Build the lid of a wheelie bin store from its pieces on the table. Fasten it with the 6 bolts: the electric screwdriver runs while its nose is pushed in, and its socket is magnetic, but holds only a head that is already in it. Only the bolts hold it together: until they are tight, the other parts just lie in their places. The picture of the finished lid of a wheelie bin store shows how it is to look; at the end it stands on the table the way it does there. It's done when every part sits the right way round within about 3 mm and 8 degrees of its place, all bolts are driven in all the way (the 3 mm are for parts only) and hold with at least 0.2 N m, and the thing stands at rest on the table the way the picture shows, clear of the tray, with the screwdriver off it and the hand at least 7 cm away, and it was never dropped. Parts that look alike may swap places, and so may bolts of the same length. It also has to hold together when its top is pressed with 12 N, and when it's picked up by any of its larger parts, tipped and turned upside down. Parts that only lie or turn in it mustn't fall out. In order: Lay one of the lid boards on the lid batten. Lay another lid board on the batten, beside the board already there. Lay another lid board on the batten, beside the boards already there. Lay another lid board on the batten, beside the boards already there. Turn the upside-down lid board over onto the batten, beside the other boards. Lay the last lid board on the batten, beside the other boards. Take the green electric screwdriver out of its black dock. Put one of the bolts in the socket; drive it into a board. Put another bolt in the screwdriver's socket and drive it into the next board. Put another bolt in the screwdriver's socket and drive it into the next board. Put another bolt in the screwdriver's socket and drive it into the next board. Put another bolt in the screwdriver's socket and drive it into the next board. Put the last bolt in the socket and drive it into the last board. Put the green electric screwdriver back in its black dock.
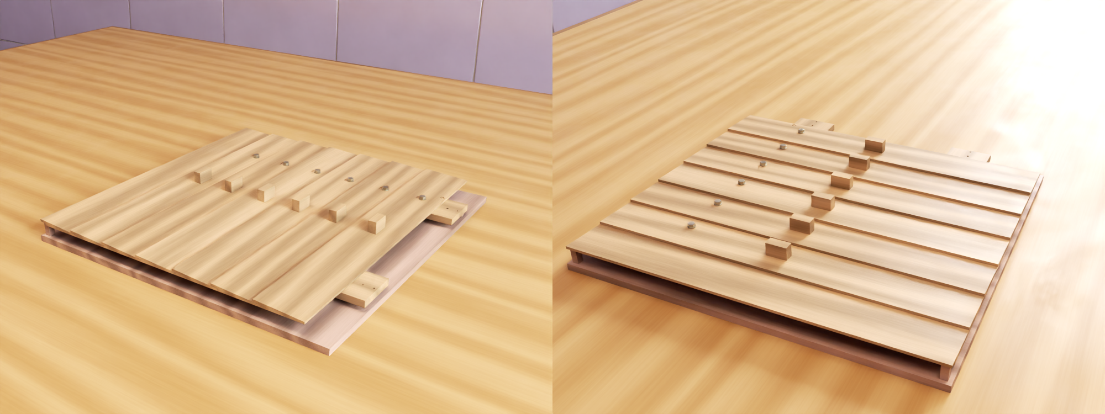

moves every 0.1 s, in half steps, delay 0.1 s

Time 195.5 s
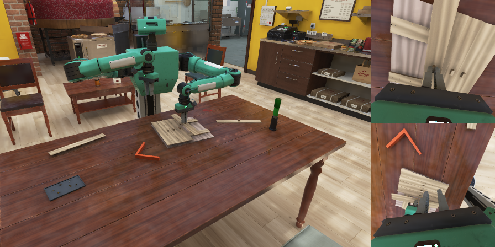C526 R447618589500600500419500558022e357579570 L497668599500600501413500451007e577608646

B488524476
B493514486
hold
L498500499
hold
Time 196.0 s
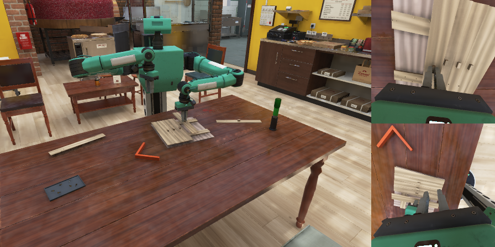C526 R446618596500600500423500563022e356579580 L497668603500600501410500457007e579608646

hold
hold
hold
hold
hold
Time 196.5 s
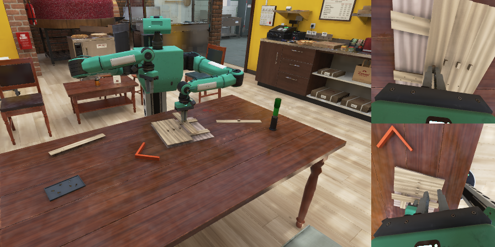C526 R446618596500600500423500563022e356579580 L496668603500600501410500457007e579608646

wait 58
L504510497
L508522493498502499500
L510530494
L508530497
L504524502
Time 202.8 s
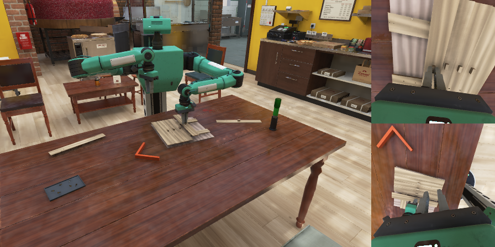C526 R446618596500600500423500563022e356579580 L498673602501600500410501457007e579611646

L501516503
L499510502
L500506500
L502502501
L503500504
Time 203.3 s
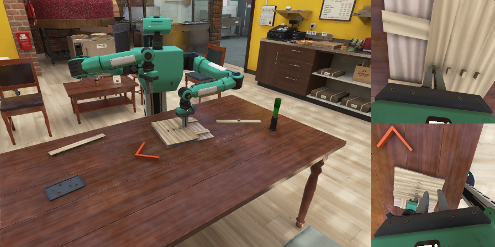C526 R446618596500600500423500563022e356579580 L498677602501600500410501457007e579613647

L502500505
L498500504
L496502503500500500500
L497502501
L498502499
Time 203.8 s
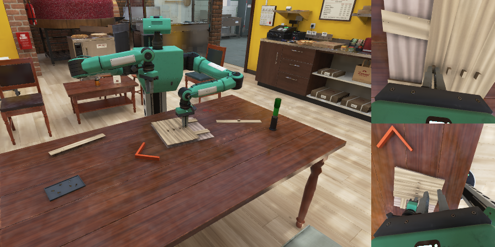C526 R446618596500600500423500563022e356579580 L498677602501600500409500458007e579613646

L501502498
L503502499
L504502502
L504504502
L502506501
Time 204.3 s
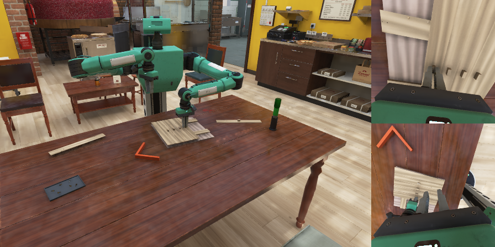C526 R446618596500600500423500563022e356579580 L498678602500600500409500458007e579614647

L502504501
L501500503
hold
hold
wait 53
L502500501500500500515
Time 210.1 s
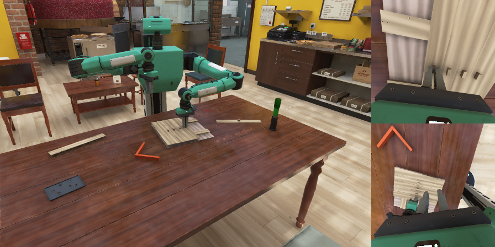C526 R446618596500600500423500563022e356579580 L498678602500600500409500458007e579614647

hold
hold
hold
R497500501 L499496502
R492502498 L499490502
R480508494 L501482503
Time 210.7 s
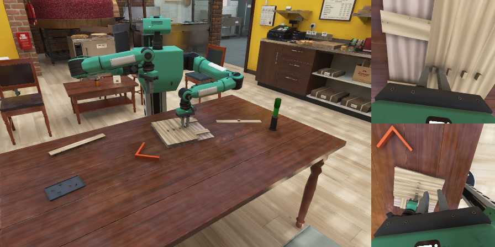C526 R446619596500600500423500563022e355579580 L498678602500600500409500458022e579613647

R459516488 L501472503
R438522481500502500504 L503462504
R421522474 L506448501500496500500e508470502
R414522471500502500509 L516440499500492500500
R410520469500504500500 L528440499500486500500
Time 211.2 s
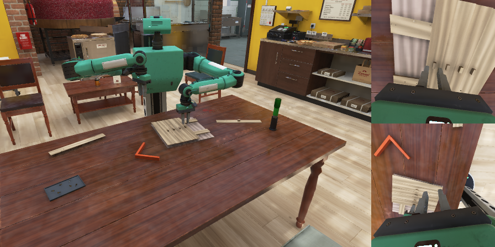C526 R432624590500600500423500564035e338586588 L499668602500600500410500456022e581607648

R410518469500504500510e419520559 L538446497500484500500
R411512467499504502500 L546458495500482500500
R413510468499504502511 L552470496500480500500
R410514469 L556482496500480500500
R408516468499504502507 L558488497500482500500
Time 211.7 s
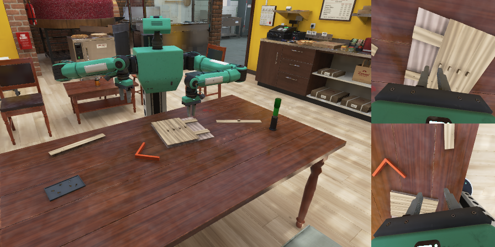C526 R408628580500600501425500566056e318591604 L510657601500600500418500442022e587602655

R407516467 L555490495500484500500
R409518466500504500500 L550488495500486500500
R408522465500504500500 L540488496500490500500
R407528467499504502500 L530488500500494500500
R405538466499504502500 L520490501
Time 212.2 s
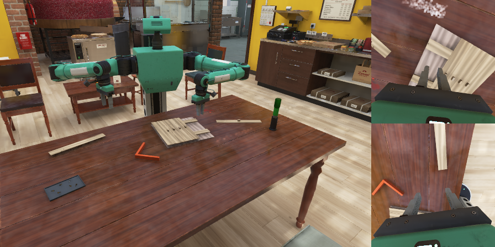C526 R384634570501600501427500569063e305596620 L523654599500600500426500433022e592602662

R408548465497504501504 L511494501500498500500
R415560469497504501500
R425568474499504502497
R439574479
R452574484500502500500
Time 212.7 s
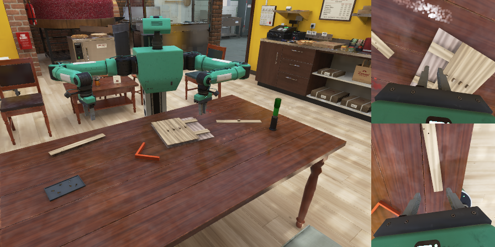C526 R362649561500600500430500571064e299598631 L525653599500600500427500432022e593601663

R466570491
R479562493498502499500
R488552496 L503498504
R495542497
R498528499
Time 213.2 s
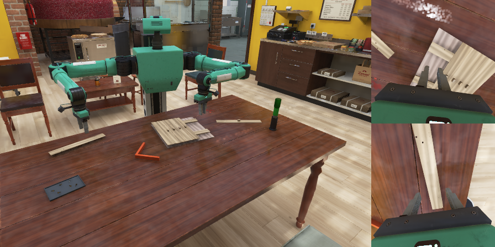C526 R355666559501600500431500572064e299599632 L525653599500600500427500432022e593601663

R499516502499500502500
hold
hold
hold
hold
hold
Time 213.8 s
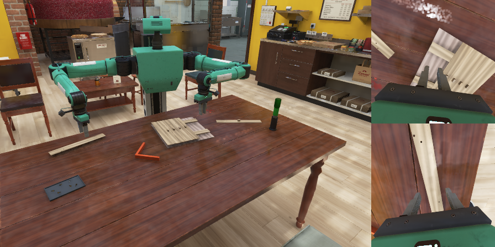C526 R355669558500600500431500572064e299599632 L525653599500600500427500432022e593601663

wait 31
R502500501500500500497
R500508500
R499520502500500500495
R499536502
R502548501
R502546501
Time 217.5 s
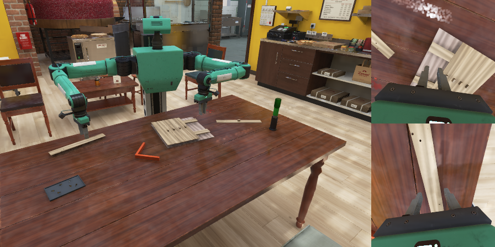C526 R355675558500600500431500572056e300600630 L525653599500600500427500432022e593601663

R504536502
R504522502
R503512504
hold
hold
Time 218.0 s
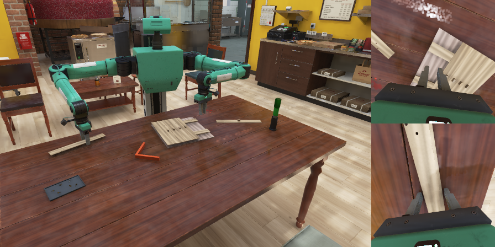C526 R355683558500600500431500572056e300600629 L525653599500600500427500432022e593601663

R500498500500498500460
R500498500500498500460
R501498503500500500460
R501496503500500500490
R501496503500500500490
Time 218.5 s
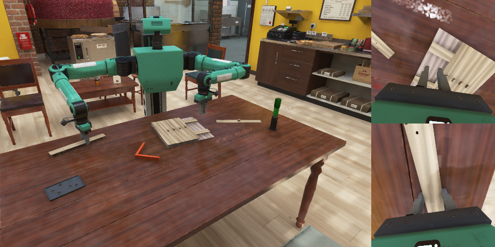C526 R355683558500600500430500572044e300601629 L525653599500600500427500432022e593601663

R501496503498500499490
R501498503
hold
hold
hold
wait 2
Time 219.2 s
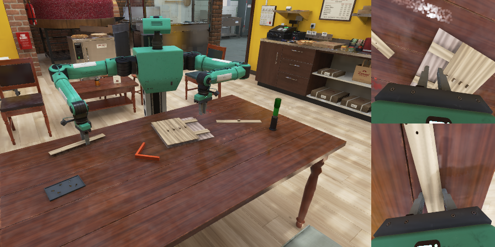C526 R355683558501600500430501572044e300600629 L525653599500600500427500432022e593601663

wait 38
R502494501 L500496500499500502500
R502488501 L496492495496502507500
R504478500 L489486490493504517504
R506462501500502500500 L482476484488508532500
R512446502500504500500 L475466475481512544500
R522434500500510500500 L471460473476514555500
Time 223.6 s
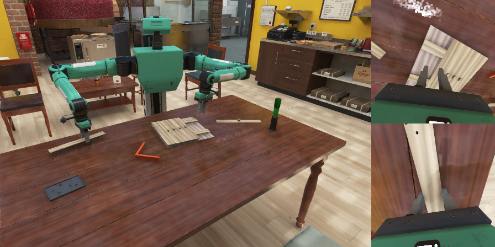C526 R356676558501600500431501573044e300600630 L521649595479597492425479437026e596604668

R532428499501516503500 L471460473473516560500
R546426499502524501500 L473460474469516563500
R558428501500528500500 L472460476469514563500e513552548
R570432500500534500500 L474460477467512562500
R579438501500540500500 L474458477466510561500
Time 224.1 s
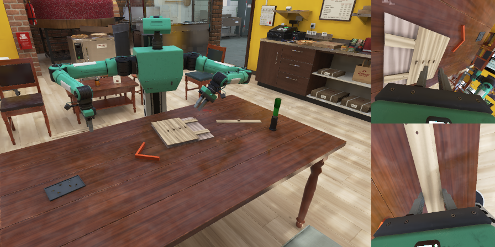C526 R369658558500600500449500586044e303599624 L514638588431568474444428459026e600617680

R589442499500544500500 L476458476464510560500
R595448500502546496500 L477456474463508557500
R600458503506548489500 L479454475464504556500
R603466507512550481500e540496446 L479456480469504549500
R608472505519552469500 L482460484474502541500e462574491
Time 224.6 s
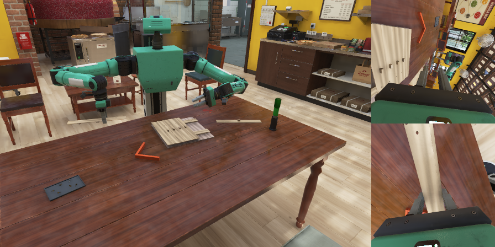C526 R393646558507600504489497599044e313600609 L508627581408518465485402490026e594638684

R611476504525554461500e531502462 L486470488481502531500
R615478504531554458500 L490484493490500519500e479544489
R621472502535554455500e528502467 L495484497493500510500
R620480504541554456500
R620474500546552459500 L501494503
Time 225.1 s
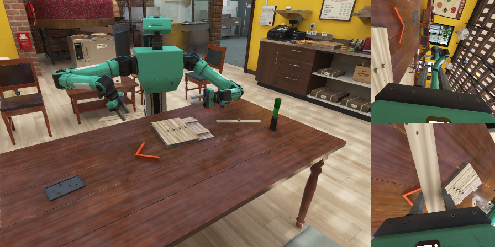C526 R424640560546586519530464589044e321602600 L506623579406500465500400500026e589647683

R617478501550548461500
R615480500552544462500
R614480503553540464500
R613478505555534468500
R612476502555528468500
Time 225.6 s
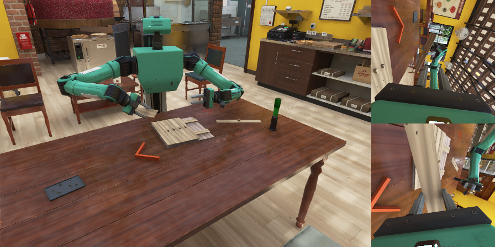C526 R454635561578555531539420546044e331610592 L506623579406500465500400500026e589646683

R612476502553524467500e559544465
R610476501546518468500
R606478499537510468500
R600476498524506467500
R590476496515504472500
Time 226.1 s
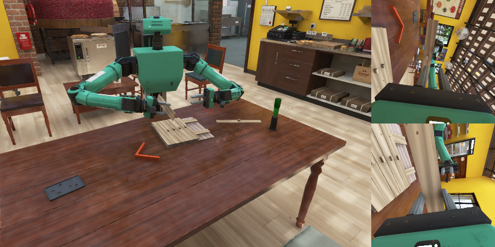C526 R482629561592519535517402506044e349623584 L507623579406500465500400500026e589647683

R579474496509502475500
R565478496506502480500
R553480498506502485500
R540484501503500490500
R527490501501500494500
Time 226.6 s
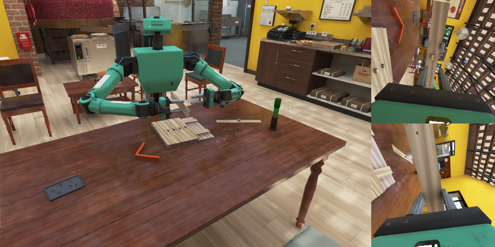C526 R498624561594502535502400500044e363631581 L507623579406500465500400500026e589647683

R513494500
R504496500501502498500
hold
hold
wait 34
L496498500
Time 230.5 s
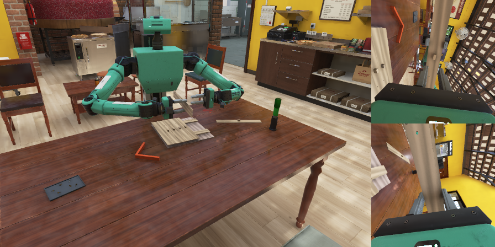C526 R500623560594500535500400499044e365632581 L507623579406500465500400500026e589647683

L491498495
L481500488502500501503
L471498478
L464496474501500503495
L462496473
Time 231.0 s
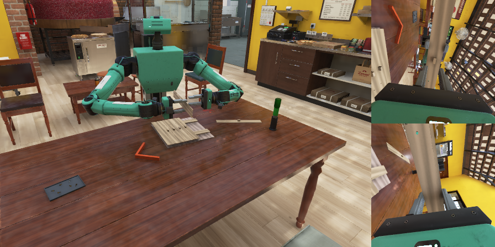C526 R500623560594500535500400499044e365632581 L501623574406499465501400499023e586647677

L466498480
L471496487e488494476
L479498493
L486498497
hold
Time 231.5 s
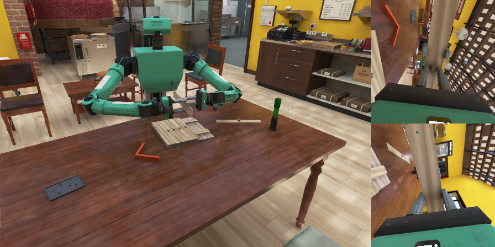C526 R500623560594500535500400499044e365632581 L495623570406499465502400499024e583647672

L497498501
L499498502500500500476
hold
hold
hold
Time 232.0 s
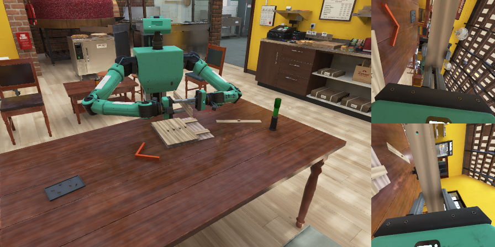C526 R500623560594500535500400499044e365632581 L495623570406499465502400499007e583647672

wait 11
R499498502500500500516
hold
hold
hold
R496498503
R491498500
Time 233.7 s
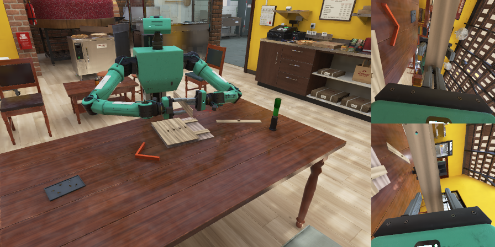C526 R500623560594500535500400499060e365632581 L495623570406499465502400499007e583647672

R482498495 L501498503
R469500490 L506498505
R455498487496500503500 L514500507
R445496485490498511500 L520504513502500496500
R441494483483498520500 L523510521502500492500
